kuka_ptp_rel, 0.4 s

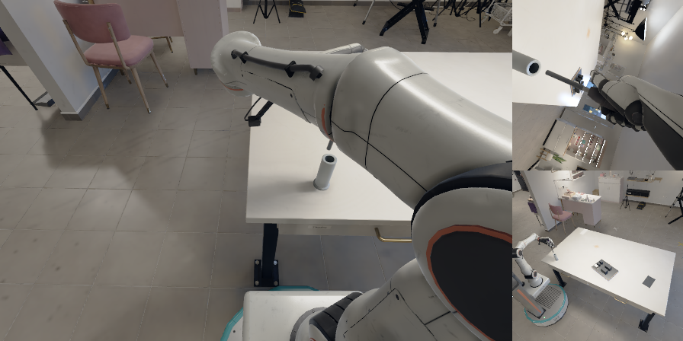R joints -26 -5 113 -117 132 -14, 412 -89 281, -52 -80 -31, 84 -54 0, 0, tips 91 136 113, 31 64 117, 8 53 97, -17 57 97, -41 59 80. Torso joints 290. Base. Head 0 50. Camera 18 157 592, 64 0 -77, 0 -100 0

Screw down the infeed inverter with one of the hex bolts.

SET_index({index_x -0.1, index_y -1.1, index_z -0.9})
SET_middle({middle_x 0.0, middle_y -0.6, middle_z -1.0})
SET_little({little_x 0.1, little_y -0.9, little_z -1.4})
